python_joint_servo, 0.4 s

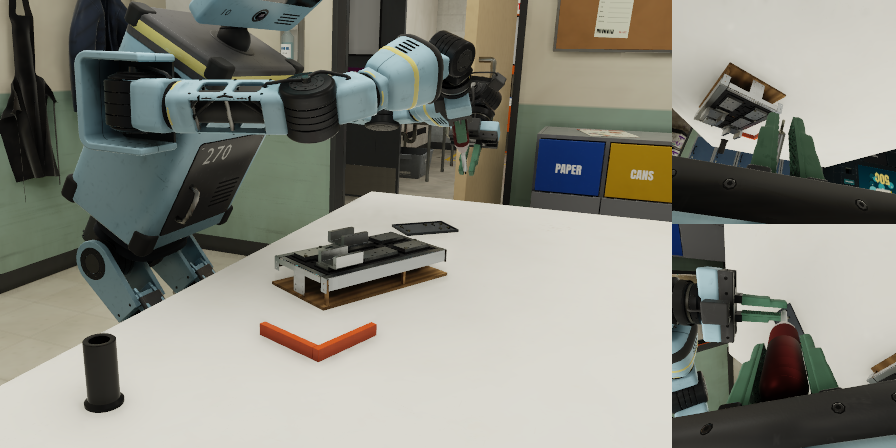R joints 118 -3 -66 58 -83 73 39, 581 168 286, 0 67 -74, 34 -70 -63, 34. L joints 103 51 -62 79 -68 86 116, 582 269 187, -1 -63 -78, 100 -1 0, 12. Torso joints 372. Base. Camera 851 -1163 422, -37 89 -25, 92 39 2
right.servo_j([2.060, -0.059, -1.152, 1.008, -1.451, 1.272, 0.677])
right.gripper.move(0.034)
left.servo_j([1.796, 0.888, -1.079, 1.371, -1.189, 1.499, 2.024])
left.gripper.move(0.012)
torso.move(0.372)
base.move(0.000, 0.000, 0.000)

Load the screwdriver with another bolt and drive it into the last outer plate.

right.servo_j([2.067, -0.053, -1.152, 1.015, -1.448, 1.282, 0.683])
right.gripper.move(0.000)
left.servo_j([1.814, 0.899, -1.072, 1.362, -1.188, 1.528, 1.998])
